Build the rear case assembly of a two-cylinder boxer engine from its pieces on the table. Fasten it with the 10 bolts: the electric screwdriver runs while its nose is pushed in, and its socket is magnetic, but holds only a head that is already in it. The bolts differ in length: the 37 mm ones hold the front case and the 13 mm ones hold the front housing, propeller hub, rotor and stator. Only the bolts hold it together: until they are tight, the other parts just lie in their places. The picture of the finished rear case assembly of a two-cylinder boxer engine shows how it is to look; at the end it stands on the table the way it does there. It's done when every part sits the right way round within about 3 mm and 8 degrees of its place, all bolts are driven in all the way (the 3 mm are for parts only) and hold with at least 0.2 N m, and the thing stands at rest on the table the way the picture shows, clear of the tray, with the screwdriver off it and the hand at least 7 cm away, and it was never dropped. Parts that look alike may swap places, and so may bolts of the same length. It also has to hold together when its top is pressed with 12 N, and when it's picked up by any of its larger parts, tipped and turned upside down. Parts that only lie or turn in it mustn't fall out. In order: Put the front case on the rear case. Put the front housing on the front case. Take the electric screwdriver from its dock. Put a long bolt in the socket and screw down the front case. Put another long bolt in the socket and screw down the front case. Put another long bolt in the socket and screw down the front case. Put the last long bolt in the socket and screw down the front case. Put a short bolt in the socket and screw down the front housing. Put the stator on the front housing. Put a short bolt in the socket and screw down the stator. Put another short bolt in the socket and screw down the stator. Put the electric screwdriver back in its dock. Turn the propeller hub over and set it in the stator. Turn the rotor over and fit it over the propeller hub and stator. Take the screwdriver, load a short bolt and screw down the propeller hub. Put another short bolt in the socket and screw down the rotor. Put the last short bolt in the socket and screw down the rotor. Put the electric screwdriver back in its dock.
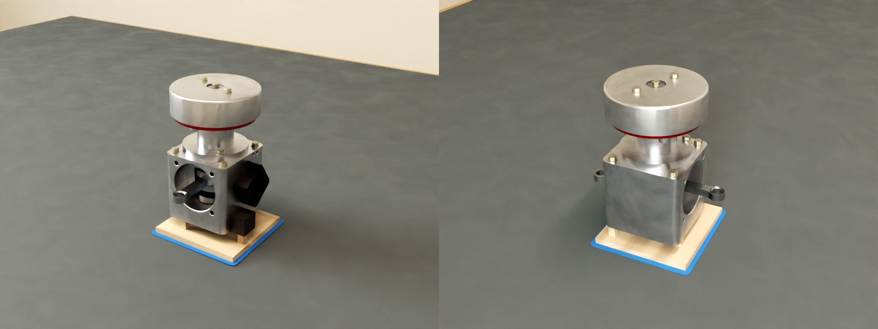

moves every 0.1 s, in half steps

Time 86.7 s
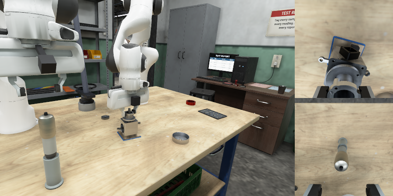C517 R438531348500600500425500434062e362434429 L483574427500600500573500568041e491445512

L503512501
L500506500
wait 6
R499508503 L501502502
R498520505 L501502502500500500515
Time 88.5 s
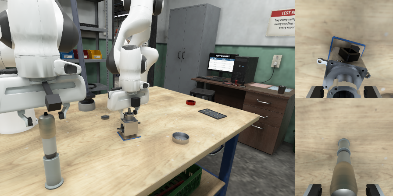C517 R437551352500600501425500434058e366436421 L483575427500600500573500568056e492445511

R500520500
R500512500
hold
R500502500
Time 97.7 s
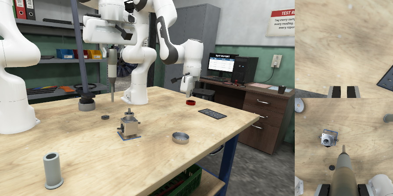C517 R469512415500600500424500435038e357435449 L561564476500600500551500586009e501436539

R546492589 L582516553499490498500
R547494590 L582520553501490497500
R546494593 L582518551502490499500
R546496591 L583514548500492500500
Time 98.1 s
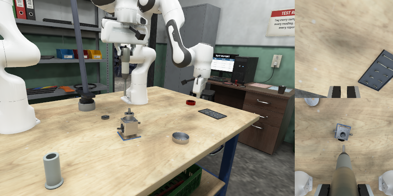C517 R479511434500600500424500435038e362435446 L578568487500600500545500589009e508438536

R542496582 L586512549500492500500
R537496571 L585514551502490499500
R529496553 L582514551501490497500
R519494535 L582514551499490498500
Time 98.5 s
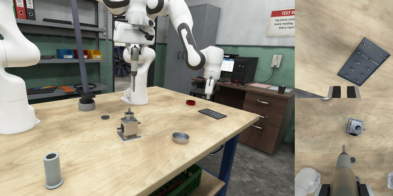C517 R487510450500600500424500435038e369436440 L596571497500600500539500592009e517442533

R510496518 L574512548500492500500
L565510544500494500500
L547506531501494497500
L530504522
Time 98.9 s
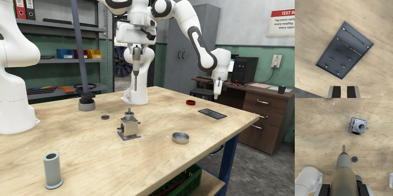C517 R488510452500600500424500435038e370436439 L610573507499600500535500594009e525446531

L514502508
L506500503
L500500500500500500500
hold
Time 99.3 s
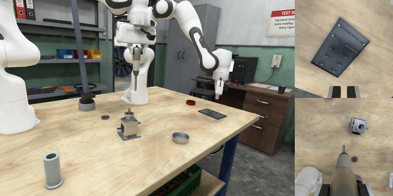C517 R488510452500600500424500435038e370436439 L612573508500600500534500594009e526446531

hold
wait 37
L500502500500496500500
L496504500500492500500
L489508501500484500505
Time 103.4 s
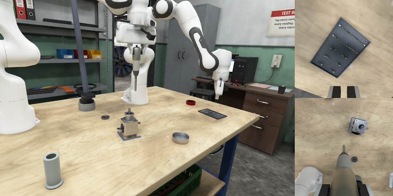C517 R488510452500600500424500435038e370436439 L611573508500600500531500595009e526446531

L482514501500474500500
L477520499500462500500
L472526499500454500500
L470528500500448500500
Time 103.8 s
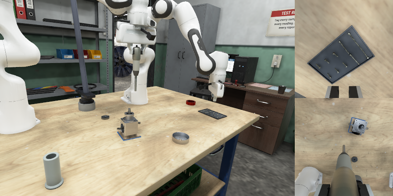C517 R488510452500600500424500435038e370436439 L607577508500600500506500600014e525446529

L468532499500444500500
L470536500500446500500
L473540501500452500500
L481536499500460500500
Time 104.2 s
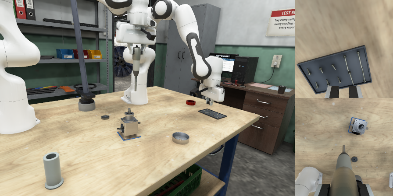C517 R488510452500600500424500435038e370436439 L601585508500600500466500594014e526448526

L486530499500470500500
L491522500500482500500
L496514502500492500500
L500508500
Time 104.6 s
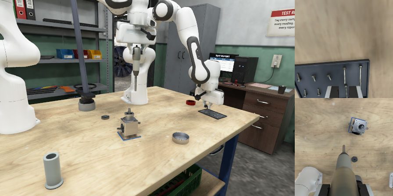C517 R488510452500600500424500435038e370436439 L598590508500600500452500588014e528451523

hold
L500500500500500500500
hold
hold
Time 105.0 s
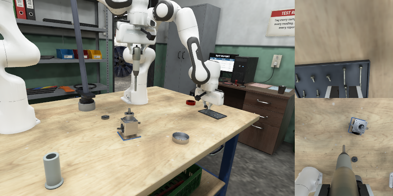C517 R488510452500600500424500435038e370436439 L598590508500600500452500588014e528451523

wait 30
L500500500500500500496
L500504500
L500510500500498500500
L501518502
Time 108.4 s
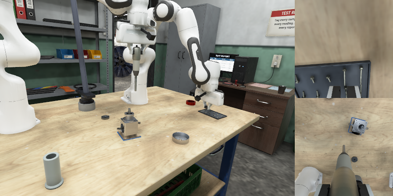C517 R488510452500600500424500435038e370436439 L598591508500600500451500587009e529451522

L502524504500498500500
L500526504
L498522501500498500500
L500518500
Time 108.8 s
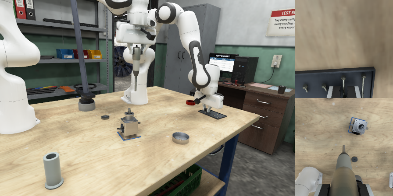C517 R488510452500600500424500435038e370436439 L598596509500600500450500587009e532454521

L500512500
L500508500
hold
hold
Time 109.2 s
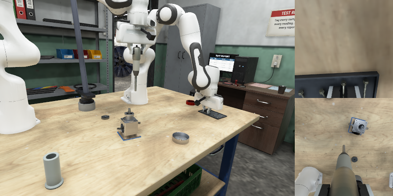C517 R488510452500600500424500435038e370436439 L599598509500600500450500586009e533456520

hold
hold
hold
hold
hold
hold
L500500500500500500491
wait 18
L500496500
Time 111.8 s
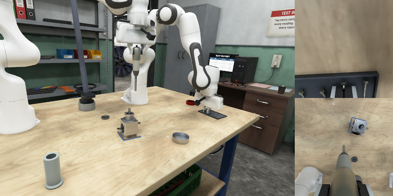C517 R488510452500600500424500435038e370436439 L599598509500600500450500586002e533456520

L500492500
L495480498498500501500
L485468494497500506500
L473456488491498512500
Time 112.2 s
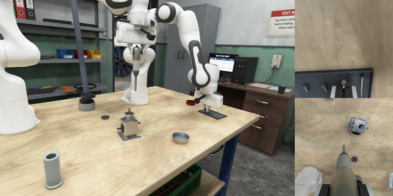C517 R488510452500600500424500435038e370436439 L597594508499600499450501586002e530453522

L456448483486496519500
L441446475481496524500
L426448465477496529500
L415454462474496532500
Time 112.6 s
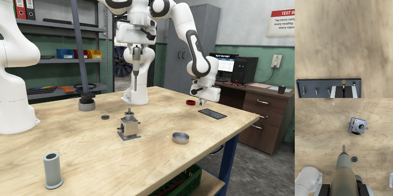C517 R488510452500600500424500435038e370436439 L585583503484598486447503585002e522444531

L414456463474496532500
L413460461474496532500
L412464459475496534500
L409468459475496534500
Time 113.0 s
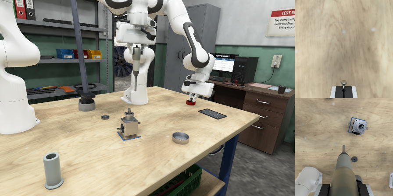C517 R488510452500600500424500435038e370436439 L567575495464588468443506582002e514439537

L409472459475496534500
L410474460475496534500
L408476461475498534500
L407476460475498534500
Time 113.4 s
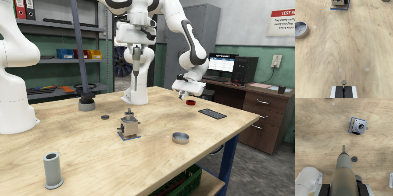C517 R488510452500600500424500435038e370436439 L548569486446570453439506579002e510438539

L406478458475498534500
L408478457475496534500
L406478458476498536500
L409478459476498536500
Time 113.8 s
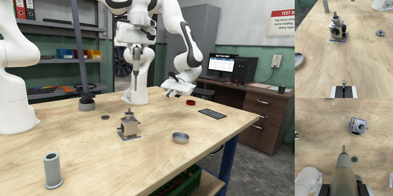C517 R488510452500600500424500435038e370436439 L528564477433547442436505577002e509438538

L411480458475498534500
L412480457477498533500
L412480457479498532500
L422482458481498528500
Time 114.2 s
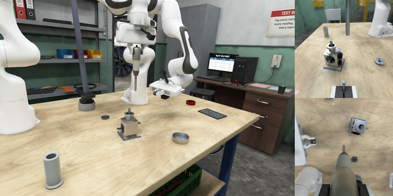C517 R488510452500600500424500435038e370436439 L510560468426520436435502576002e511440532

L439488463485500522500
L458492473490500515500
L477496483494500510500
L489498492
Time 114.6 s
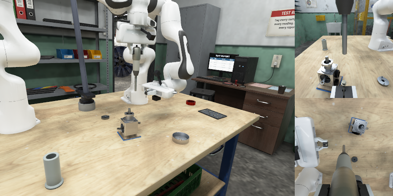C517 R488510452500600500424500435038e370436439 L500558462425506435434500576002e513442527

L495500496
hold
hold
hold
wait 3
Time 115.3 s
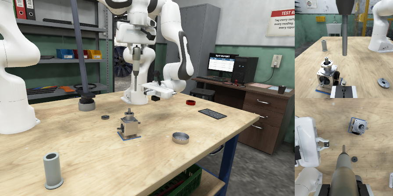C517 R488510452500600500424500435038e370436439 L500558462425506435434500576002e513442527

L496500497
L492500493
L484500488
L479500482
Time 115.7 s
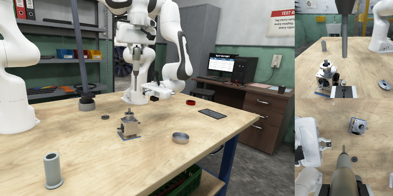C517 R488510452500600500424500435038e370436439 L498558460424506435435500576002e513442526

L473498476
L469498473
L473500476
L477500483
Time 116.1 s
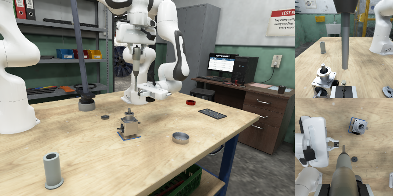C517 R488510452500600500424500435038e370436439 L492558455424506435435500576002e511442524

L484500488
L492500493
hold
hold
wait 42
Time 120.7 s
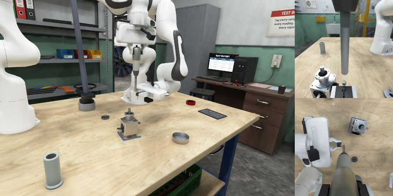C517 R488510452500600500424500435038e370436439 L490558454425506435434500576002e510442524

L499500498500500500507
L498500496
L494500494
L490500494
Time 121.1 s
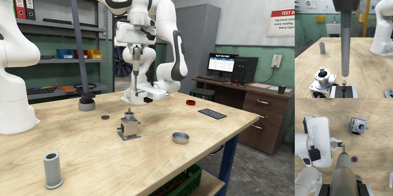C517 R488510452500600500424500435038e370436439 L489558453424506435435500576002e510442523

L489500492
L492500493
L495498496
L497496499
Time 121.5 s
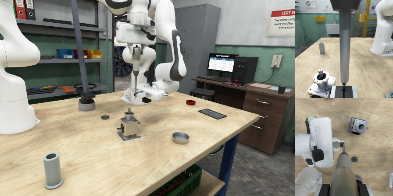C517 R488510452500600500424500435038e370436439 L488558452425506435434500576002e509442523

L500494500
L500494500
hold
L500496500
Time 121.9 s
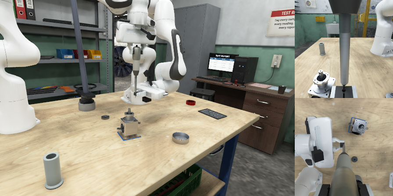C517 R488510452500600500424500435038e370436439 L488557452425506435434500576002e508442524

hold
L501496502
hold
L498496501
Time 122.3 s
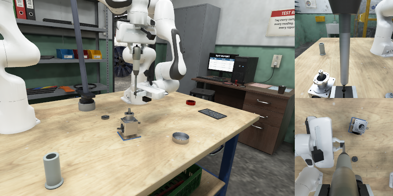C517 R488510452500600501424501435038e370436439 L488557452425506435434500575002e508441524

hold
L497498499
L499496498
L502494499
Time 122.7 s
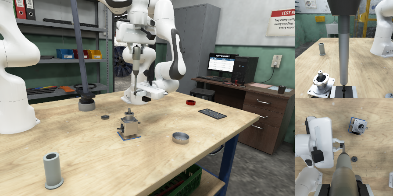C517 R488509452500600500424500435038e370436439 L487556452425506435434500576002e508441524

L503492501
L501488502
L500488500
L499490498500500500490
